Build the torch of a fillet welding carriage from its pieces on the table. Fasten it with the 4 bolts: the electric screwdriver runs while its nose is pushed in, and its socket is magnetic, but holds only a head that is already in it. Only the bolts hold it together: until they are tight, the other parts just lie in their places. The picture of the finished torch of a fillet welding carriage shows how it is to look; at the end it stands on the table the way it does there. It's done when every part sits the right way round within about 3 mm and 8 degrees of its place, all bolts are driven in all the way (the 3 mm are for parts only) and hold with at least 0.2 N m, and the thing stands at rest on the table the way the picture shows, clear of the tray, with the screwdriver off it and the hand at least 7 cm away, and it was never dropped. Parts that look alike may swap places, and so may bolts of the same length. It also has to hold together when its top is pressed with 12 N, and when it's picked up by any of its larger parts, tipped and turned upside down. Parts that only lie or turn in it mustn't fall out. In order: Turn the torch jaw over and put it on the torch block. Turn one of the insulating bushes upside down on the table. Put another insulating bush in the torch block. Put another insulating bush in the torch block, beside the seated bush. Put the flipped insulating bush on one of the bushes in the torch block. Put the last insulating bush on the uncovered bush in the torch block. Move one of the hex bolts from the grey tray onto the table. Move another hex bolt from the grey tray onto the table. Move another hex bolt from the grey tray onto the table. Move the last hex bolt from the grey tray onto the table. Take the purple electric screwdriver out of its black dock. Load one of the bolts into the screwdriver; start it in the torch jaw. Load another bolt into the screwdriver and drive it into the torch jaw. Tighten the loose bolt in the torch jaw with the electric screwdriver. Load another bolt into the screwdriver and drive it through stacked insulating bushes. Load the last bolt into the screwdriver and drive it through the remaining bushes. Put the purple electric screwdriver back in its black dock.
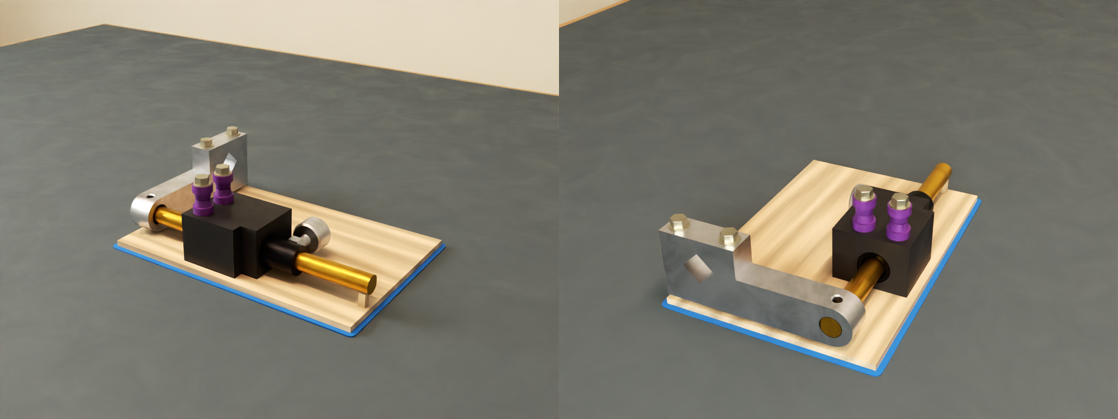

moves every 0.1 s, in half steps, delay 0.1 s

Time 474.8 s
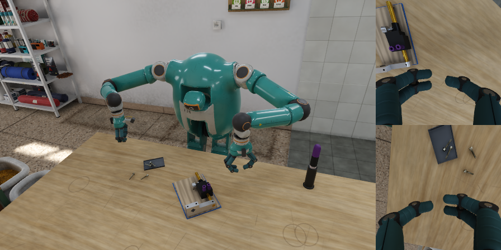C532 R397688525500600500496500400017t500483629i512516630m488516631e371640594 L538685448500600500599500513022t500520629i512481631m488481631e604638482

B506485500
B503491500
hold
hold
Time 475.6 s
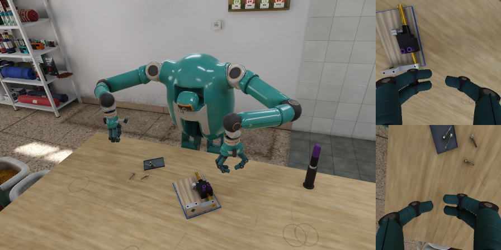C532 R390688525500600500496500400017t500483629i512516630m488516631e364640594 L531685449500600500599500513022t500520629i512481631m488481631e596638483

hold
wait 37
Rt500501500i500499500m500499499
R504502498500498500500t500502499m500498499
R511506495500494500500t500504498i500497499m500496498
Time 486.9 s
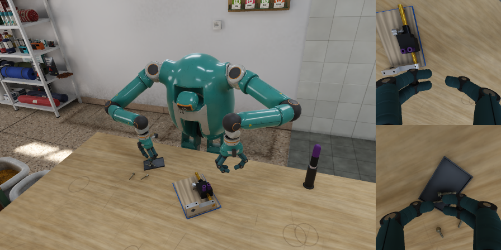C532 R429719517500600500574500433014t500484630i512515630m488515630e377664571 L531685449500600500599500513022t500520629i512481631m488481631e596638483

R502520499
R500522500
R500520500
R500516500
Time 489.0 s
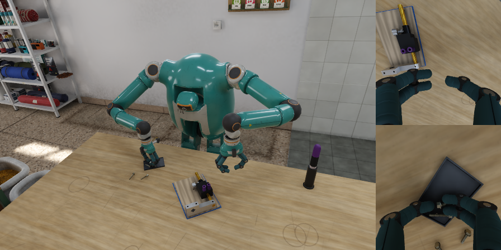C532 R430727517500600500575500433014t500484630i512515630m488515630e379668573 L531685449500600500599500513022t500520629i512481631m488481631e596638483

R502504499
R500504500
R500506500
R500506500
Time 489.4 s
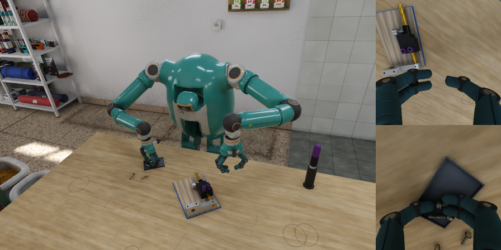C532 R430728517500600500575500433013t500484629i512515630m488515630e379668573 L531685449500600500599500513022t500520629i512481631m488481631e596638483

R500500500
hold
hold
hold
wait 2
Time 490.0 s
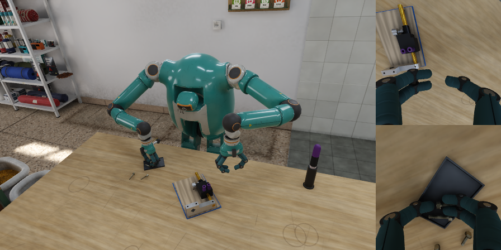C532 R430728517500600500575500433013t500484629i512515630m488515630e379668573 L531685449500600500599500513022t500520629i512481631m488481631e596638483

Rt500499500
hold
hold
Rt500505500i500495500m500495500
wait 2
Rt500503500i500495500m500495500
Rt500503500i500495500m500495500
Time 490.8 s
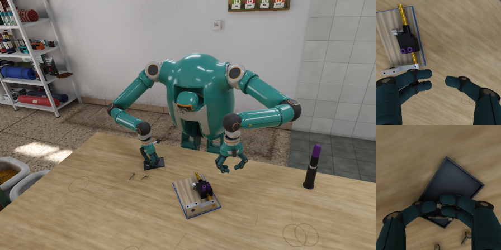C532 R430728517500600500575500433005t500488629i512510630m488511630e379668573 L531685449500600500599500513022t500520629i512481631m488481631e596638483

Rt500501500
Rt500500499i500500499m500500499
Rt500501499i500499499m500500499
Ri500500499
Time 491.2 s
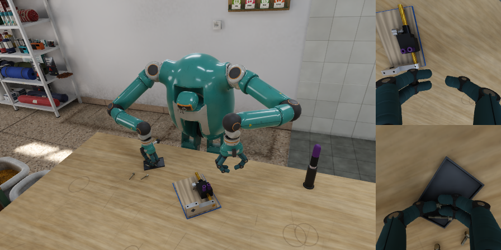C532 R430728517500600500575500433002t500489630i512508631m488508631e379668573 L531685449500600500599500513022t500520629i512481631m488481631e596638483

Rt500502499i500498500m500498500
hold
Rt500502499
hold
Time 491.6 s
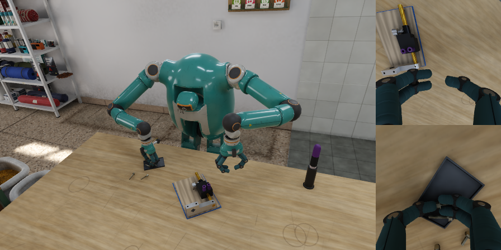C532 R430728517500600500575500433002t500489629i512508631m488508631e379668573 L531685449500600500599500513022t500520629i512481631m488481631e596638483

Rm500499499
Ri500499499
hold
hold
hold
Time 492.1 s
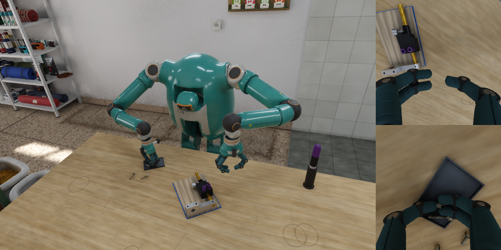C532 R430728517500600500575500433002t500489629i512508630m488508630e379668573 L531685449500600500599500513022t500520629i512481631m488481631e596638483

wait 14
R500496500
R500488500
R497480499500502500500
R494474500500506500500
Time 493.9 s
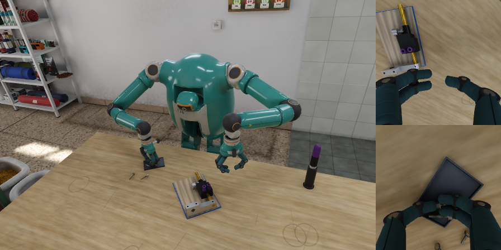C532 R430727517500600500575500433002t500489629i512508630m488508630e379668573 L531685449500600500599500513022t500520629i512481631m488481631e596638483

R485476500500516500500
R471488497500528500500
R462498496502542499500
R453502496500552500500
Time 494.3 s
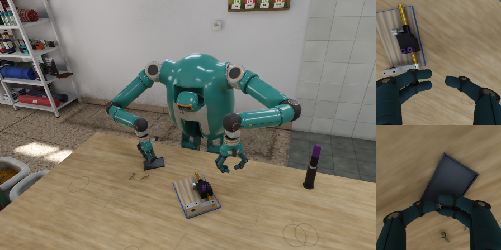C532 R426722517500600499566500425002t500489629i512508630m488508630e377666574 L531685449500600500599500513022t500520629i512481631m488481631e596638483

R446502496500558500500
R446502494500560500500
R450502495500558500500
R459502495500550500500
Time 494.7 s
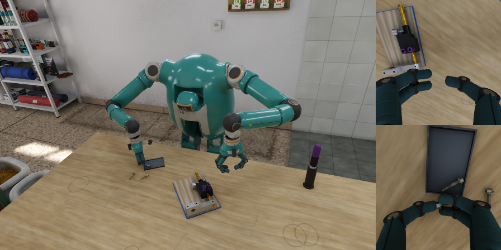C532 R415723516500600500528500404002t500489629i512508630m488508630e376666580 L531685449500600500599500513022t500520629i512481631m488481631e596638483

R468506496501538502500
R479512496501526502500
R490518498498514501500
R497518499i500498499
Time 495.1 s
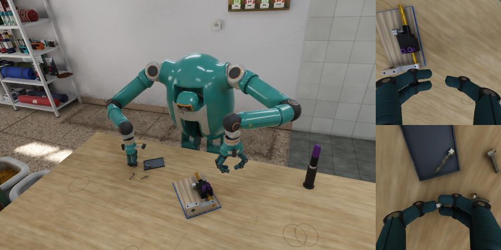C532 R407725515500600500497500400002t500489629i512508630m488508630e376667583 L531685449500600500599500513022t500520629i512481631m488481631e596638483

R500512500
R500506500500500500500
hold
hold
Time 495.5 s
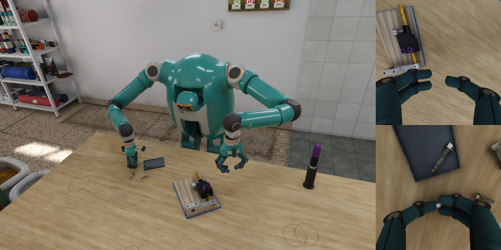C532 R407727515500600500496500400002t500489629i512508630m488508630e376668583 L531685449500600500599500513022t500520629i512481631m488481631e596638483

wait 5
R498504501
R498506501
R499506503
R500506500
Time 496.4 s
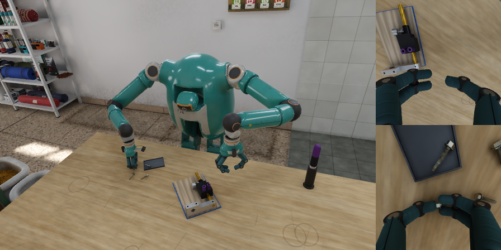C532 R407728515500600500496500400002t500489629i512508630m488508630e376668583 L531685449500600500599500513022t500520629i512481631m488481631e596638483

R500506500
R500504500
R500504500
R500506500
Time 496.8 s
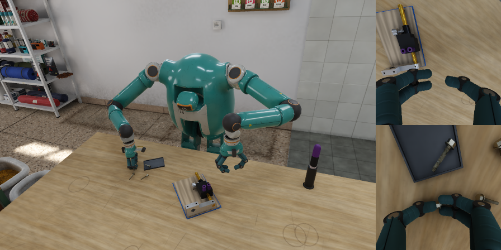C532 R407729515500600499496499400001t500489629i512508630m488508630e376668583 L531685449500600500599500513022t500520629i512481631m488481631e596638483

R500500500
Ri500499500
hold
hold
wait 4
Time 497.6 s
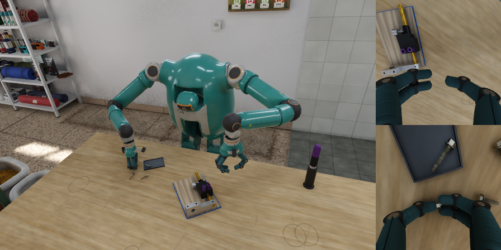C532 R407729515500600500496500400002t500489629i512508630m488508630e376668583 L531685449500600500599500513022t500520629i512481631m488481631e596638483

hold
Rt500501500i500499500
Rt500499500i500501500m500501500
Rt500498500i500502500m500502500
Rt500497500i500504500m500503500
Rt500496500i500505500m500504500
Rt500494500i500507500m500507500
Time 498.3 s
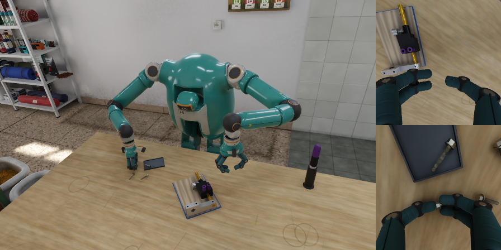C532 R407729515500600500496500400006t500487629i512510630m488510630e376668583 L531685449500600500599500513022t500520629i512481631m488481631e596638483

hold
hold
hold
hold
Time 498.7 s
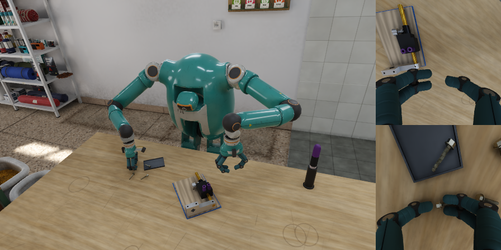C532 R407729515500600500496500400017t500482629i512516630m488516630e376668583 L531685449500600500599500513022t500520629i512481631m488481631e596638483

Rt500500501
hold
hold
hold
hold
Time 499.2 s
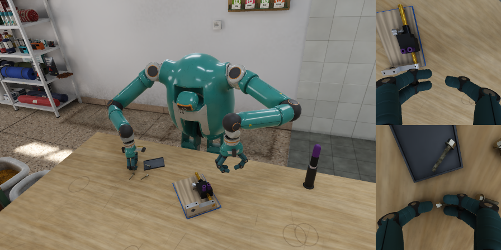C532 R407729515500600500496500400017t500482629i512516630m488516630e376668583 L531685449500600500599500513022t500520629i512481631m488481631e596638483

hold
hold
hold
hold
Rt500499500
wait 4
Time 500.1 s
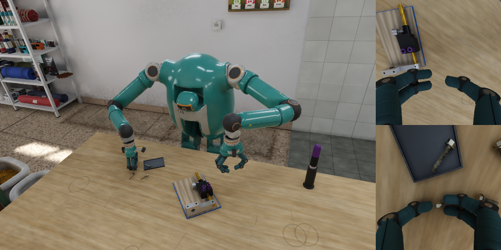C532 R407729515500600500496500400018t500481629i512516630m488516630e376668583 L531685449500600500599500513022t500520629i512481631m488481631e596638483

Rt500500501
hold
hold
hold
hold
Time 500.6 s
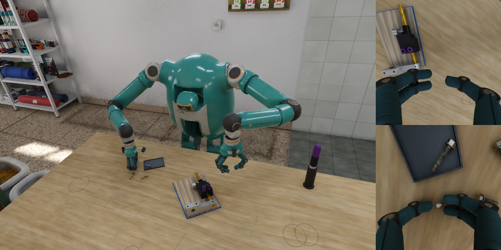C532 R407729515500600500496500400018t500482629i512516630m488516630e376668583 L531685449500600500599500513022t500520629i512481631m488481631e596638483

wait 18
Rt500499500
hold
hold
hold
Rt500499501
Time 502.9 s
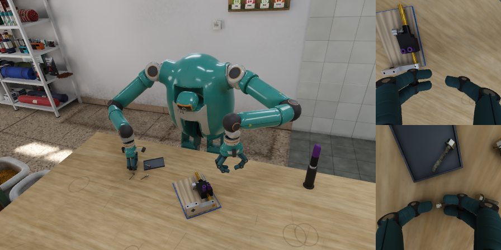C532 R407729515500600500496500400018t500481629i512516630m488516630e376668583 L531685449500600500599500513022t500520629i512481631m488481631e596638483

hold
hold
hold
hold
Rt500500501
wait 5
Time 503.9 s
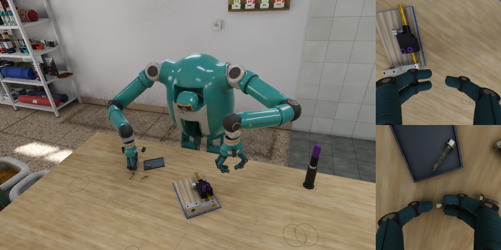C532 R407729515500600500496500400018t500482630i512516630m488516630e376668583 L531685449500600500599500513022t500520629i512481631m488481631e596638483

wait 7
Rt500499500
hold
hold
hold
hold
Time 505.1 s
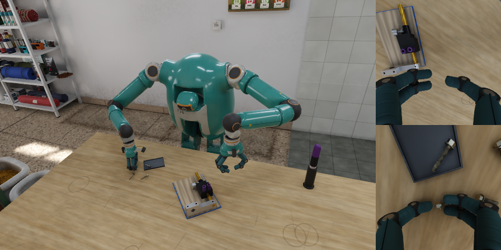C532 R407729515500600500496500400018t500482630i512516630m488516630e376668583 L531685449500600500599500513022t500520629i512481631m488481631e596638483

hold
hold
Rt500499501
hold
hold
hold
Rt500500501
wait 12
Rt500499500
hold
hold
hold
hold
